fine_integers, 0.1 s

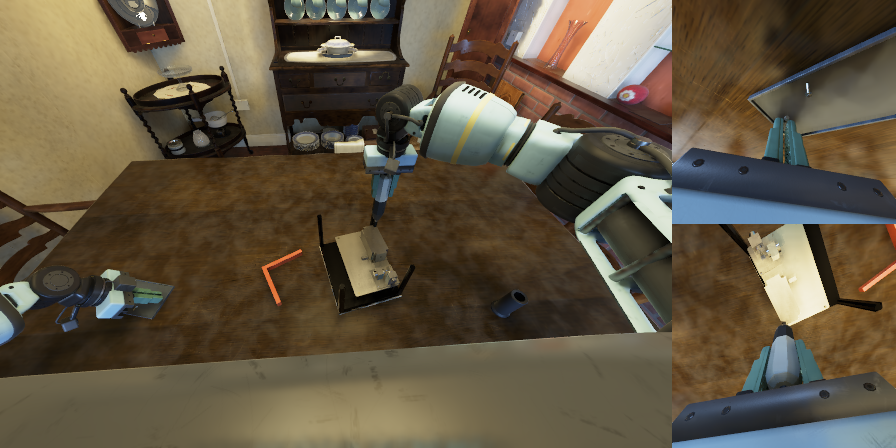R 577 -154 238, -2 1 -100, 0 100 1, 33. L 421 485 20, 24 -37 -90, 83 55 -1, 5. Base. Camera 141 -5 633, 64 -4 -76, -6 -100 0
57679,-15414,23767,-45,-31186,-94,3252,42070,48498,1972,12847,24011,-3069,455,0,0,0

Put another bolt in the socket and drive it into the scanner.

57679,-15423,23272,-52,-31173,-196,2253,42041,48588,1994,12988,24264,-2862,727,-19,-17,1
